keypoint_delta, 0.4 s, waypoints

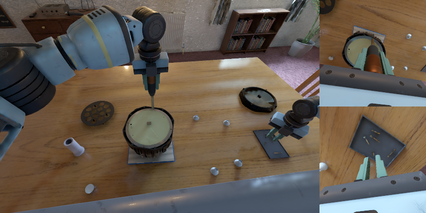R 519 562 304, 0 100 0, 75 0 -66, 16. L -30 335 394, 0 100 1, 99 0 12, 30. Base. Camera 626, 0 75 66, 100 0 0

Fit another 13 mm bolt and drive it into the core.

R501500500499499500498500499 L501500496472500496532500504 B500500500
